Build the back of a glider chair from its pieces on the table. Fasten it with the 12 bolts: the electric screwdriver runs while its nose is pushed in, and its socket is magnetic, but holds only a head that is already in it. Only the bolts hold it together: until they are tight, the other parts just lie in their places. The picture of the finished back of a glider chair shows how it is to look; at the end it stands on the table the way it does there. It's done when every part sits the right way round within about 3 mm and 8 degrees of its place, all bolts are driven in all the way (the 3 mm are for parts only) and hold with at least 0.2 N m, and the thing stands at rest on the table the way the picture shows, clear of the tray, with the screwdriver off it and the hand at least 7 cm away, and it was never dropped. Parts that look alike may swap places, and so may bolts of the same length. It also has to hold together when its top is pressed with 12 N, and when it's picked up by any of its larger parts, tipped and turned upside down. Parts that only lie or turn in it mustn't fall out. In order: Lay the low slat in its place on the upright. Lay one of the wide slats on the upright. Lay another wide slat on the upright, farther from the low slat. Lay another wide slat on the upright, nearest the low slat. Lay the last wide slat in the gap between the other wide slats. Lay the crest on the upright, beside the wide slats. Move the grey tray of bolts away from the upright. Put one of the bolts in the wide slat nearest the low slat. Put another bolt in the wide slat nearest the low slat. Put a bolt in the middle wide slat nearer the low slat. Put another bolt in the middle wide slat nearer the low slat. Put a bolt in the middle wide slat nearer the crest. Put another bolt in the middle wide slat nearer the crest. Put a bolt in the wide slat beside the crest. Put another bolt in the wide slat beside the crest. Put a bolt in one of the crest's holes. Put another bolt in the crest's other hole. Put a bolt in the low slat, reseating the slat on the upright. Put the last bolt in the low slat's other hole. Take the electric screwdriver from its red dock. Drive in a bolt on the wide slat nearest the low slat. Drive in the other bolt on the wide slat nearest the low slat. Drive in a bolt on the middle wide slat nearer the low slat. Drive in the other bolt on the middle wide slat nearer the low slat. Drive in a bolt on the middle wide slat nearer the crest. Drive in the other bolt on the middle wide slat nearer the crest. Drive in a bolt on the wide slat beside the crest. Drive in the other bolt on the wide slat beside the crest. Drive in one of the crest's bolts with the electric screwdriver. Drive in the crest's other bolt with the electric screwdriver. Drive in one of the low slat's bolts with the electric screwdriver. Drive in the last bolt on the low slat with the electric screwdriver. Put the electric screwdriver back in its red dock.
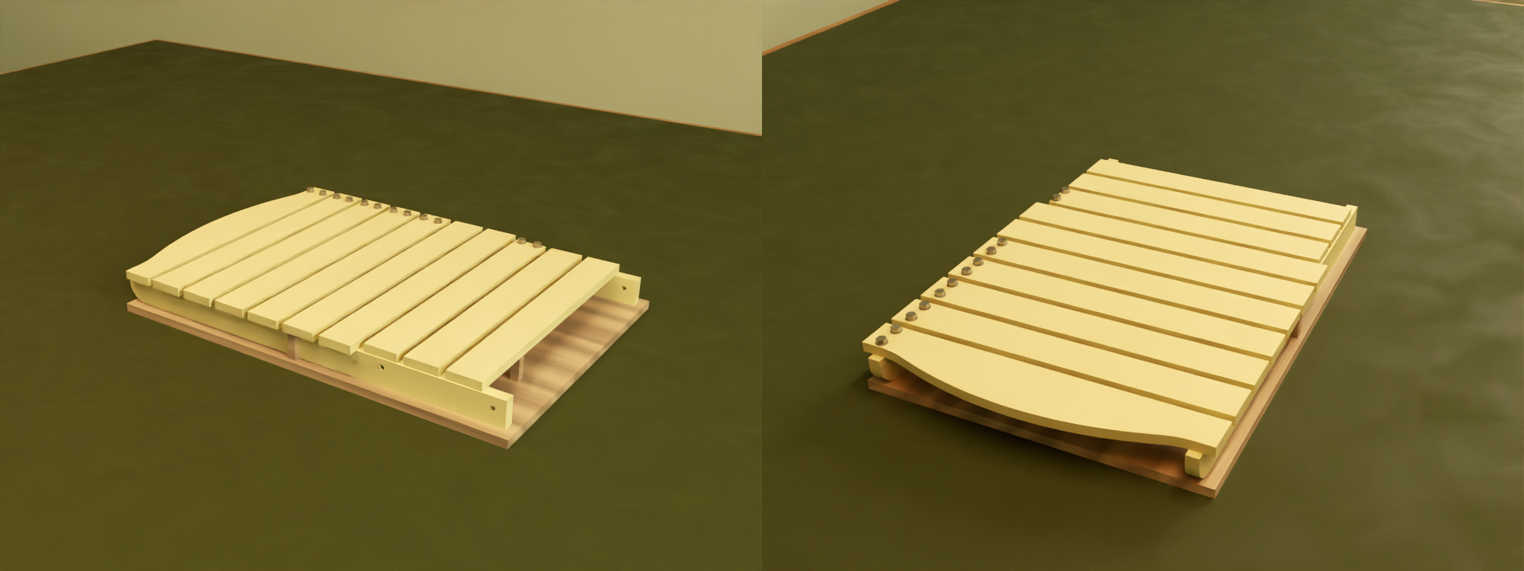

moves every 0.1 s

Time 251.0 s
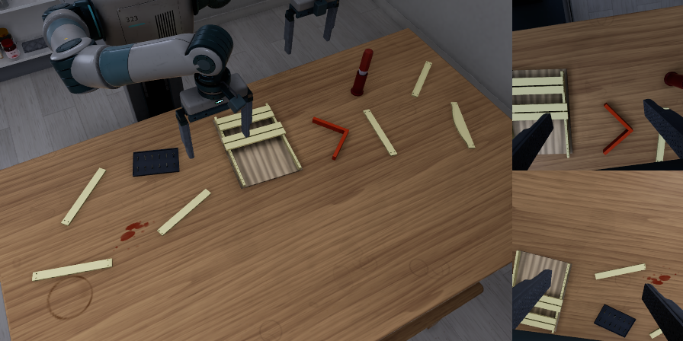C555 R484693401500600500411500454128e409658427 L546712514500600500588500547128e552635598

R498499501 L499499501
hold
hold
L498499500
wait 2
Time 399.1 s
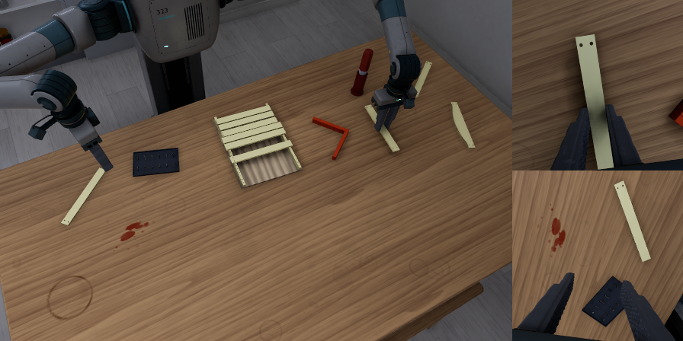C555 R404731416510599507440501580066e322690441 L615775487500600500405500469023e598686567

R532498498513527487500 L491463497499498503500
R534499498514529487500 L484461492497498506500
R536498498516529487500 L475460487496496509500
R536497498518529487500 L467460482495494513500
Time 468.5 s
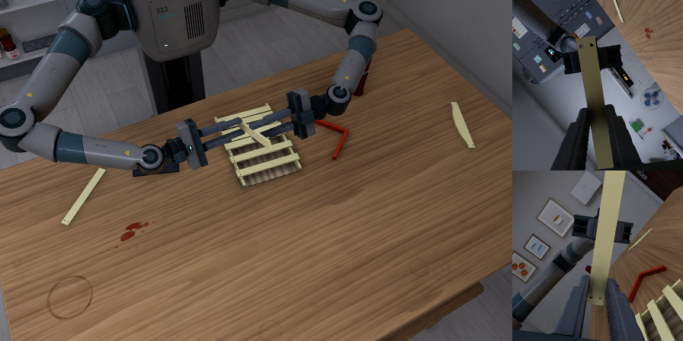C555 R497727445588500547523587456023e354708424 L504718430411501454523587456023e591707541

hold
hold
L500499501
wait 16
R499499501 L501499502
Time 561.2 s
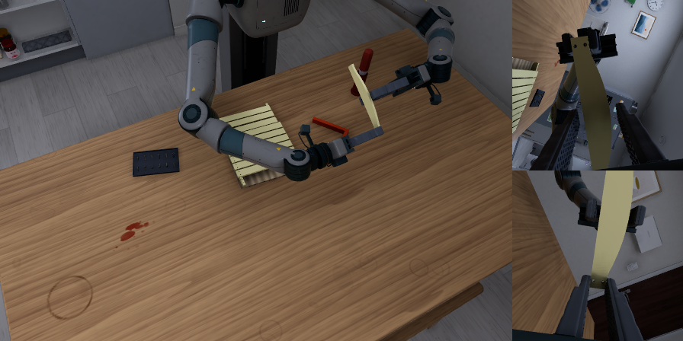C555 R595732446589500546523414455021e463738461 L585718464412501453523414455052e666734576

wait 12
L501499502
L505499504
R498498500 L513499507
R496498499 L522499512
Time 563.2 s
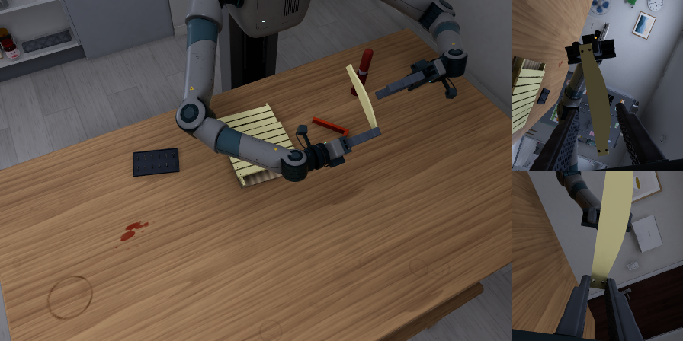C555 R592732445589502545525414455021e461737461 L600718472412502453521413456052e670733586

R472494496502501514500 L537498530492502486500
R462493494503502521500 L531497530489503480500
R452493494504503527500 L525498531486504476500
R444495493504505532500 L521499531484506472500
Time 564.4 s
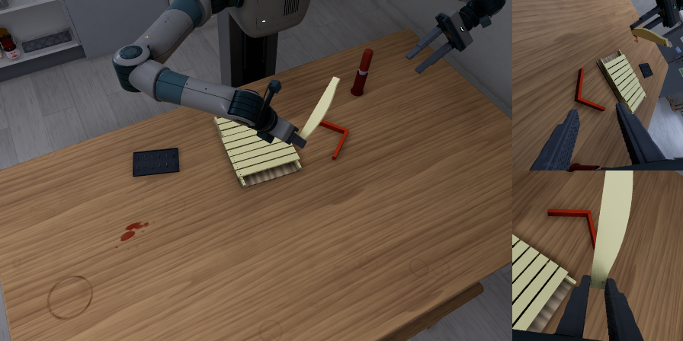C555 R534735436551582524566479428021e426688462 L627720504430561464430430518052e679712607

R432521490495519533500 L521505531489522471500e502484504
R433524490494520532500 L522505532490523471500
R438526490493519529500 L521506533492525472500
R445528491492517525500 L521507534493527473500
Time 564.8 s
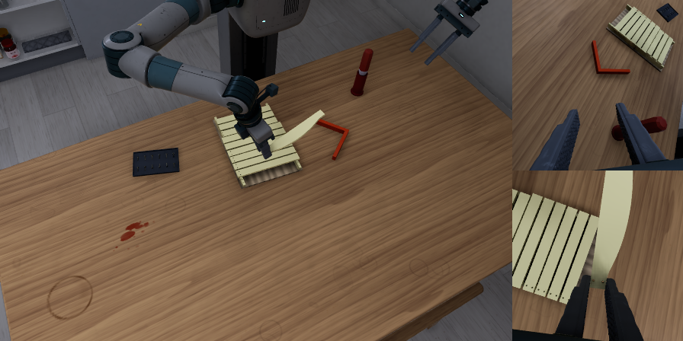C555 R510744432520598509551497414021e421681465 L635723516446579472420462547052e680706610

R454528493493514520500 L522507533495528474500
R466527496495511515500 L523507533496529475500
R478523498496507510500 L523507533498529476500
R488518500498504506500 L523507533500530476500e501488505
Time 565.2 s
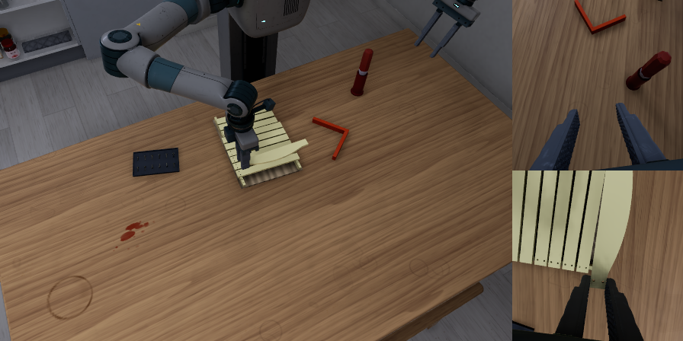C555 R497754430501600500537500407021e419682466 L644726527465592483434490575052e680703612

R495512500e503502498 L522507532502530477500e501480508
L522508531503530479500e500477511
L520508528504528481500e500478511
Re501501499 L517508525504525484500
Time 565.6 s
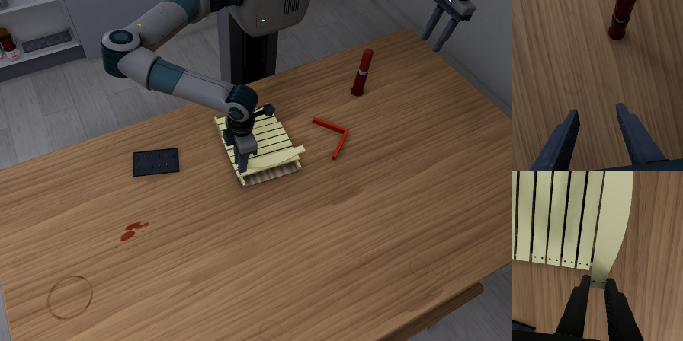C555 R495757430498600499536500407021e419681465 L652728538487599494465501594052e681696617

L514507519504520488500e499488507
L510505514503514491500
L507501509502509494500
Le499495501
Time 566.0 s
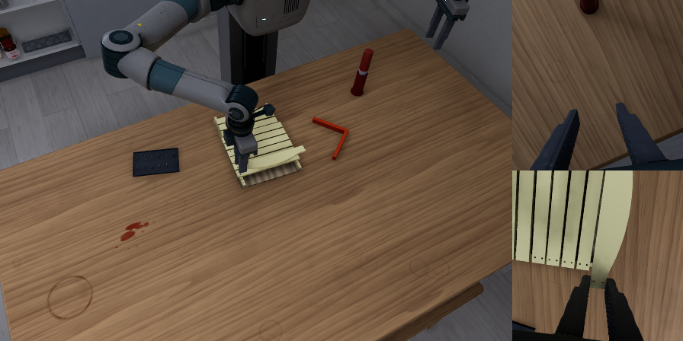C555 R496757430498600499536500407021e419682465 L656731543499600499485501599052e681693620

hold
hold
hold
hold
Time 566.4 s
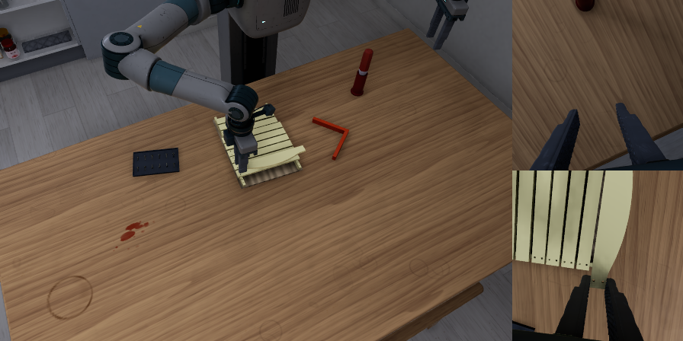C555 R496757430498600499536500407021e419683466 L657731544500600500486500599052e680692620

hold
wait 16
R500502501
R500506501
R500512501
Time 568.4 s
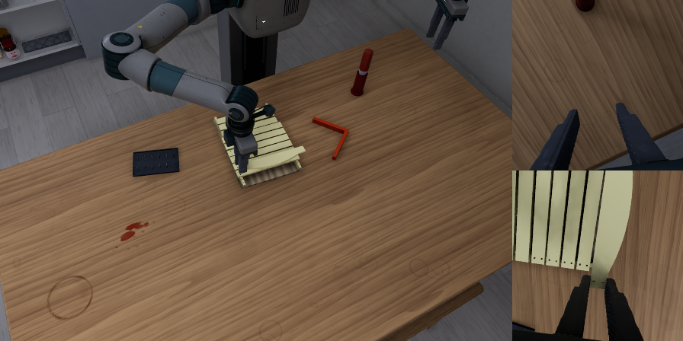C555 R496758430498600499536500407021e419684465 L657731544500600500486500599052e680692620

R500518501e503504497
R499522500 Le500500497
R499524501
R499523501
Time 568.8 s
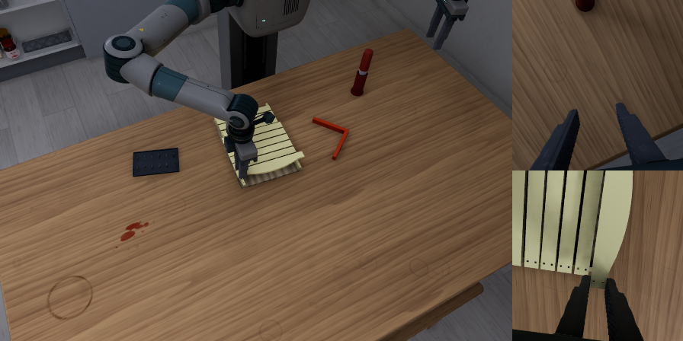C555 R496765430498600500536500407021e420686465 L656731544500600500486500599052e680692620

R500520501
R500516501
R500512501
R499508501
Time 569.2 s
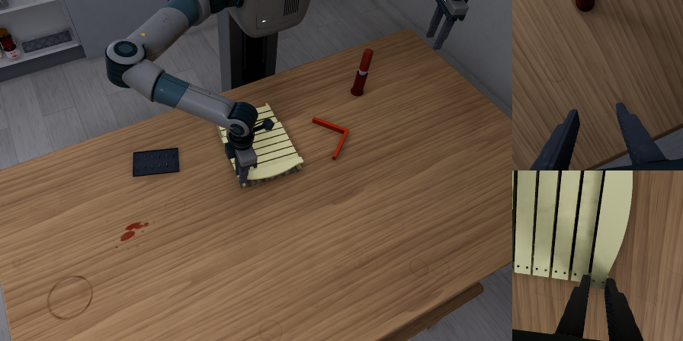C555 R496772430498600499536500407021e420689464 L657731544500600500486500599052e680692620

R499504501
R499502501
R499500501
hold
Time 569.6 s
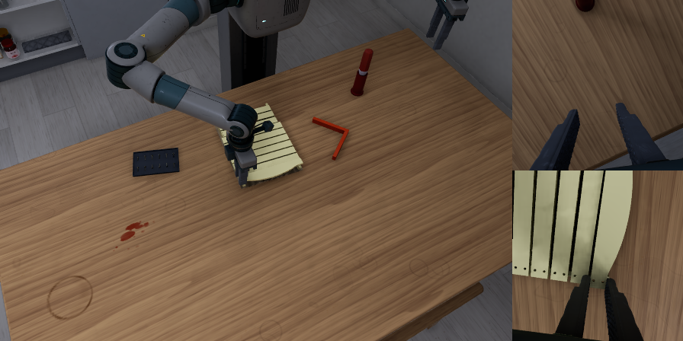C555 R496773430498600499536500407021e420690464 L657731544500600500486500599052e680692620

hold
hold
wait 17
R500499501500500500509
R500500501
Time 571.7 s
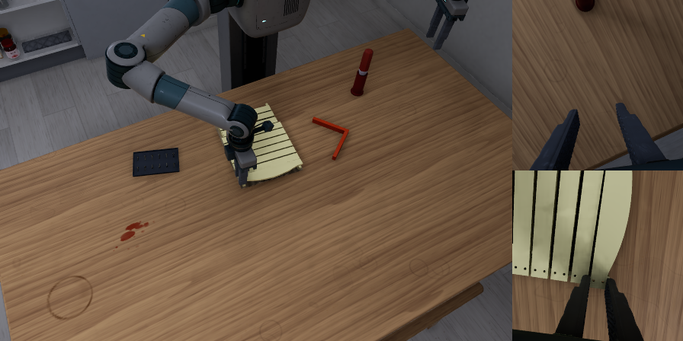C555 R496773430498600499536500407021e420690464 L657731544500600500486500599052e680692620

R499501501
R499502500
R499502500
R499502500499500501500
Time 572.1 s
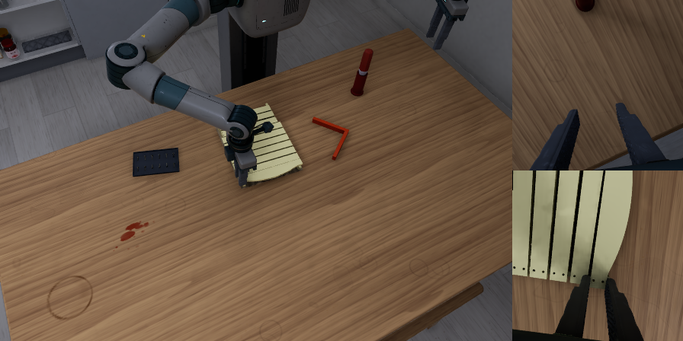C555 R496774430498600499536500407021e420690464 L657731544500600500486500599052e680692620

hold
hold
R500499501
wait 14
R499499501501501500500
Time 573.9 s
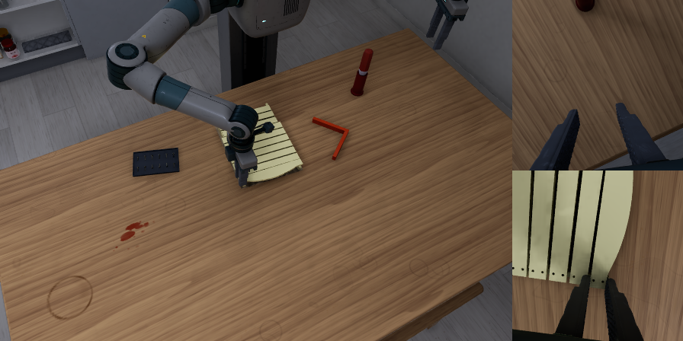C555 R496775430497600499536500407021e421690464 L657731544500600500486500599052e680692620

hold
hold
hold
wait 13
R499500500500500499515
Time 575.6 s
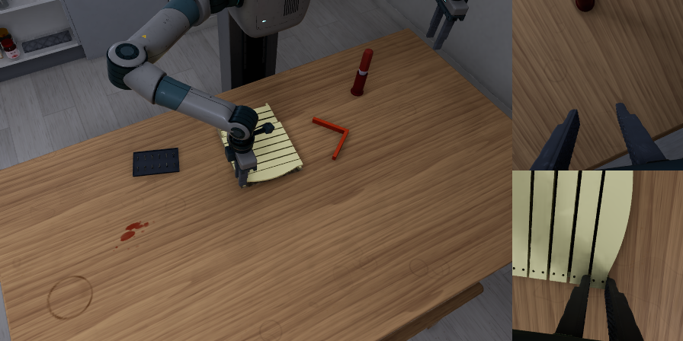C555 R495775430497600500535501406021e421690464 L657731544500600500486500599052e680692620

R499500500500500499506
hold
R500499501
Re504496499
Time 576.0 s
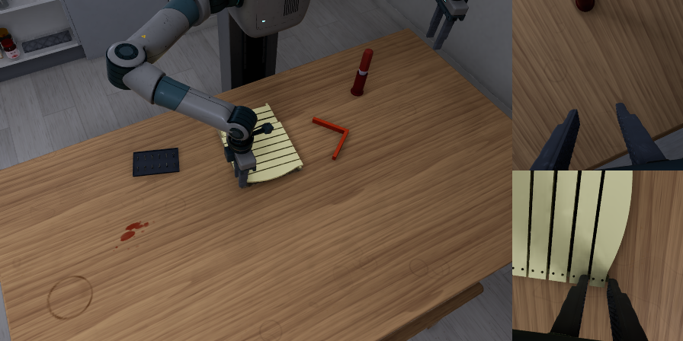C555 R495775430498600500535500406027e420690464 L657731544500600500486500599052e680692620

hold
hold
hold
hold
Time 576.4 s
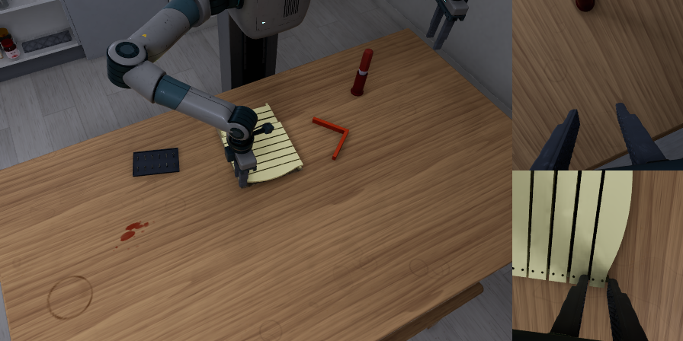C555 R495775430498600500535500406027e421689464 L657731544500600499486501599052e680693620

hold
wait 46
R499495501 L499495501
R499488501e502489499 L499488501e500489497
R499478501e503479499 L499478501e500479497
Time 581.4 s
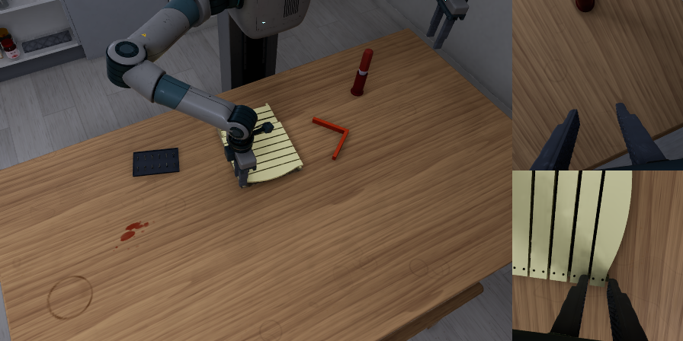C555 R495773430498600500535500406027e420688464 L656729544500600500486500599052e680692619

R500471501e503470498 L499471501e500470498
R500467501e503467498 L499467501e500466498
R499465501e503465498 L500465501e500465498
R499465500e502466498 L500465500e500466498
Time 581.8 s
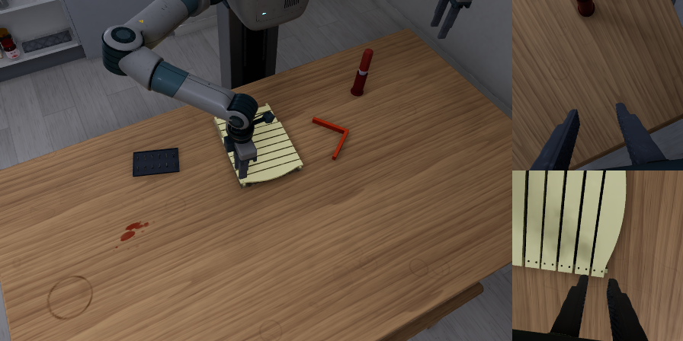C555 R495762430498600500535500406027e421677464 L656718544500600500486500599052e680680620

R499469500e502470498 L500469501e501470497
R500476501 L499476501e501476497
R500485501 L499485501
hold
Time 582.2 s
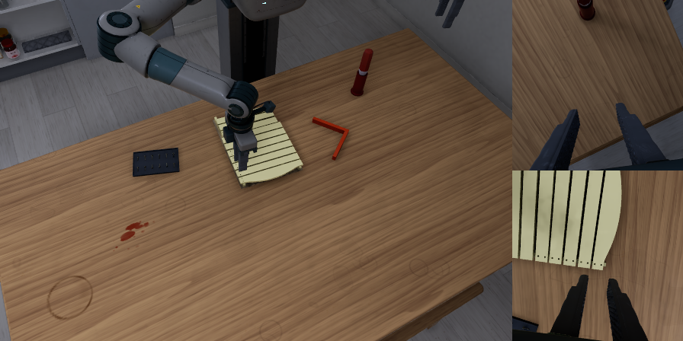C555 R496753430498600500535500406027e421667464 L656709544500600500486500599052e680671620

R499499501
hold
hold
R499498501
hold
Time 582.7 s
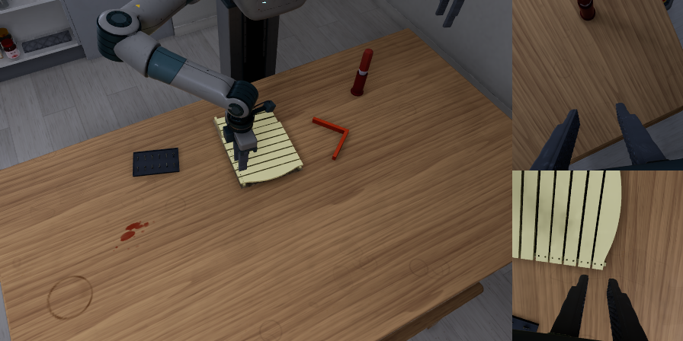C555 R495753430498600500535500406027e421667464 L656709544500600500486500599052e680671620

hold
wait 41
R500499502500498500540
R502500504500495500540
R505500507500490500540
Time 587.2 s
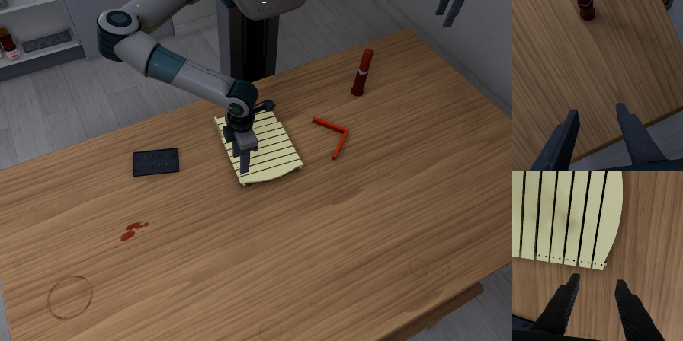C555 R496753430498600500538501407066e421667464 L656709544500600500486500599052e680671620

R509501509500485500540
R514501513500478500540
R518502517500472500522
R521502520500467500500
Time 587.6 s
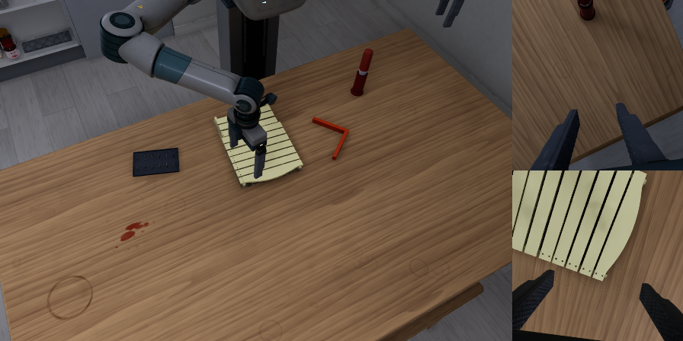C555 R500754434498600499559501419122e423667463 L656709544500600500486500599052e680671620

R522503522501464500500e516499493
R522504523501463499500
R523504523501462499500
R523504523500462499500
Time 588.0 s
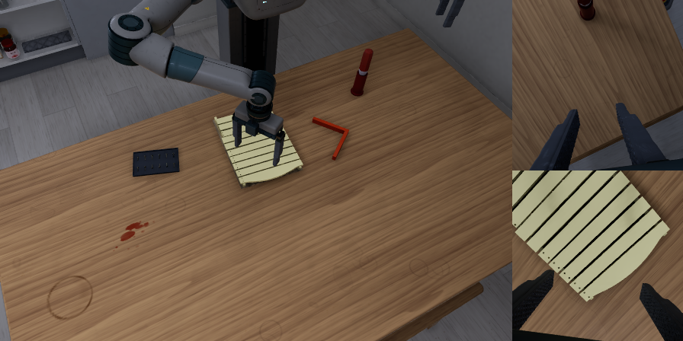C555 R508755442499600499589501454122e429667461 L656709544500600500486500599052e680671620

R523504522500463500500
R523504523501463500500e522500493
R523504523501463500500
R523504523501462499500
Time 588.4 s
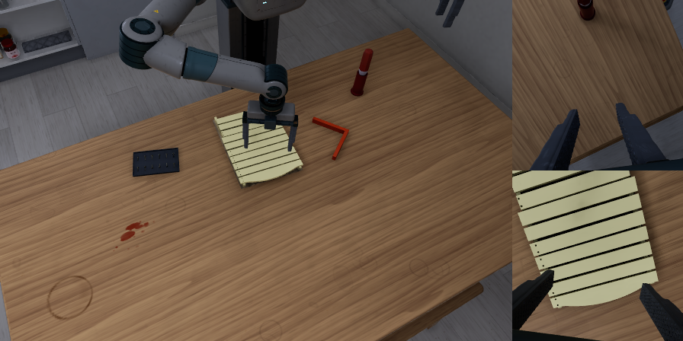C555 R517757450499600499600501500122e436668459 L656709544500600500486500599052e680672619

R524504522500462499500
R523504523500463499500e524501493 L499499501
R523504524500463500500
R522504524501463500500
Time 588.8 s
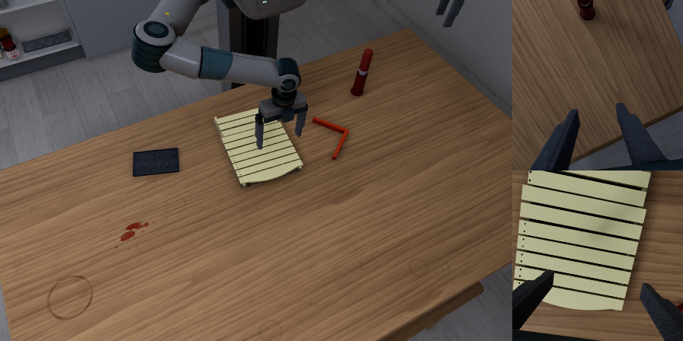C555 R526758458499600499589501545122e444668456 L657709544500600500486500599052e680670620

R522506524501462499500
R523505523501462499500
R523504522500463499500e528501497
R523503523500463499500
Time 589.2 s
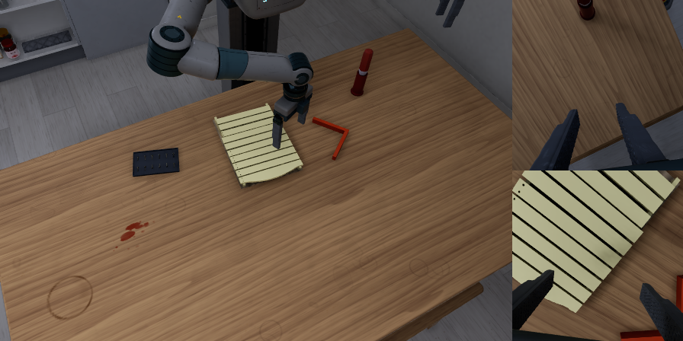C555 R534761466500600500559500581122e453669454 L657709544500600500486500599052e680671620

R523503524500463500500
R522502524500463500500
R521503523500464500500
R518503521501467499500e525502499
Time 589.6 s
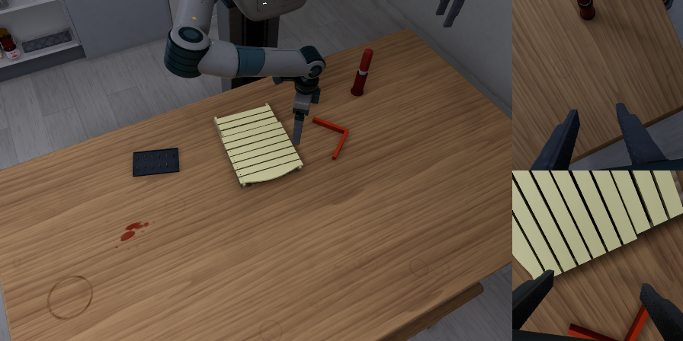C555 R543762474500600499516501599122e464670454 L657709544500600499486501599052e680672619

R516502518501472499500
R512502513500478499500
R508502510500485500500
R505501506500491500500
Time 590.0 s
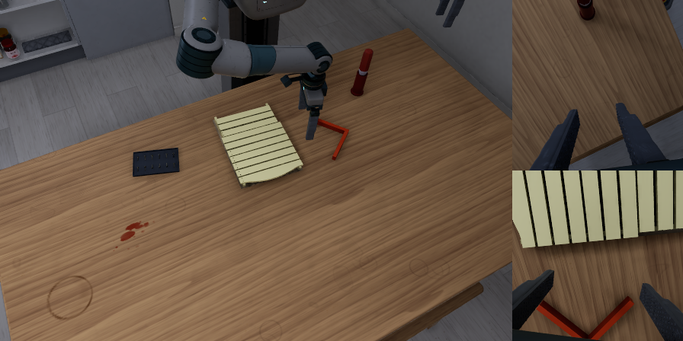C555 R548763479501600500486500599122e471670454 L657709544500600499486500599052e680671620

hold
hold
R499499501
hold
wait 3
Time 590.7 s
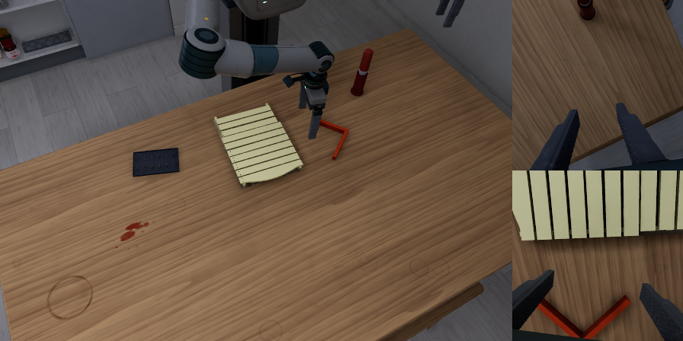C555 R549763480500600500482500598122e472670454 L657709544500600499486500599052e680671620

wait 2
B500498500
B498493500
B496485500
B494476500
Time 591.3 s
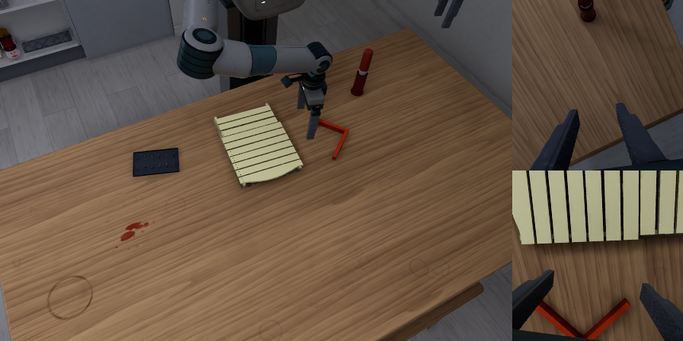C555 R546763479500600500482500598122e468670453 L654709543499600499486500599052e677671619

B492468500
B490461500
B489455499
B487449499
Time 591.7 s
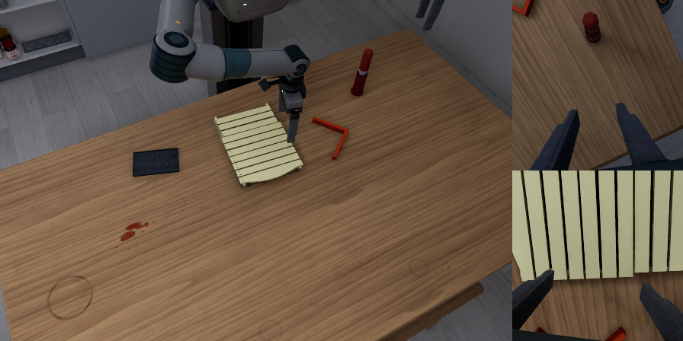C555 R529763475500600500483500598122e452670449 L637709539500600499486501599052e661671614

B486444500
B485440500
B484436500
B484434500
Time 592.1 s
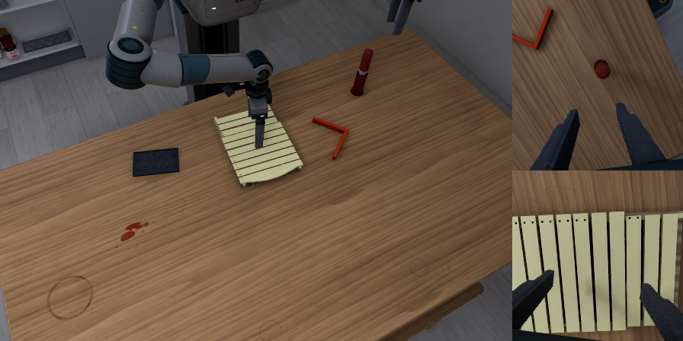C555 R503763469500600500483500598122e425670443 L611709533500600499486501599052e634671608

B483433499
B483432499
B483433500
B484435500
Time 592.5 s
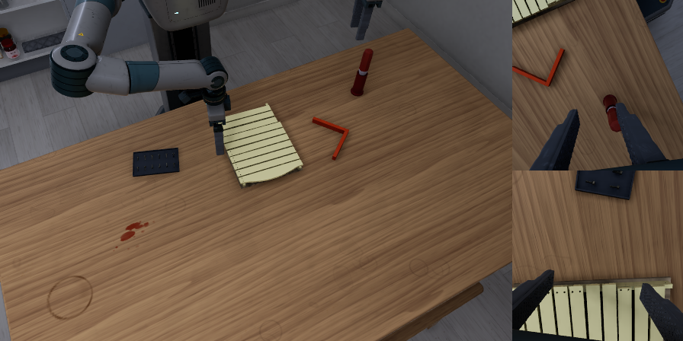C555 R473763462501600500483500598122e396670436 L581709525500600500486500599052e605671601

B484437499
B485441499
B486446500
B488451500
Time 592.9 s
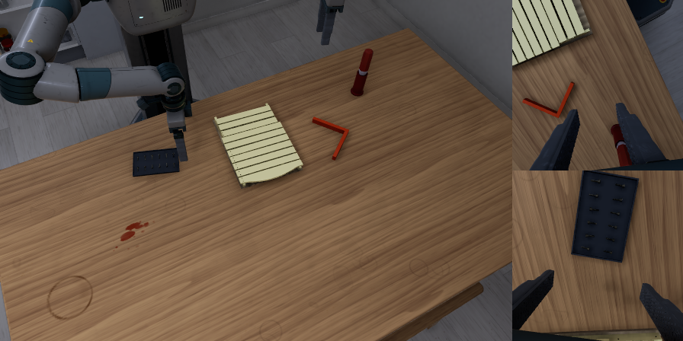C555 R446763455501600500483500599122e369670430 L554709519500600500487500599052e578671595

B490457500
B491464500
B493471500
B495478500
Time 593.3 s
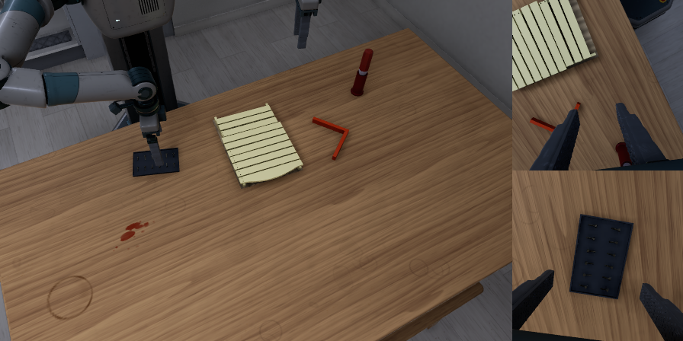C555 R429763451501600500483500599122e353670426 L538709515500600500487500599052e562671591

R500499501500499500500 B497487500
B498495500
hold
hold
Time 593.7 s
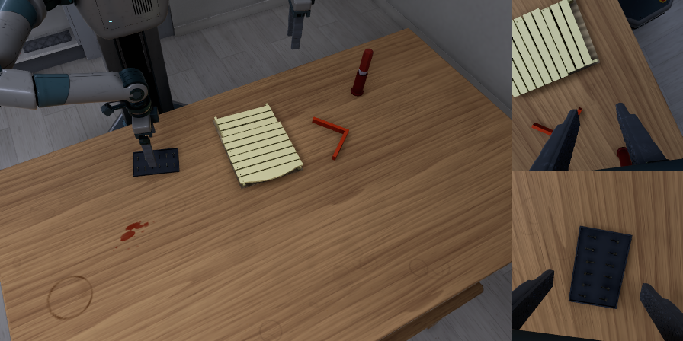C555 R426763451501600500482500598122e349670425 L534709514500600500487500599052e558671590

hold
hold
hold
hold
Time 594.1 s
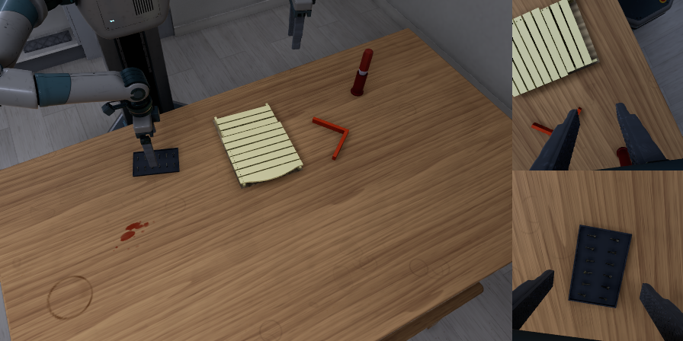C555 R426763451501600500482500598122e349670425 L535709514500600499487500599052e559671590

hold
hold
hold
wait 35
R499500500500500500496
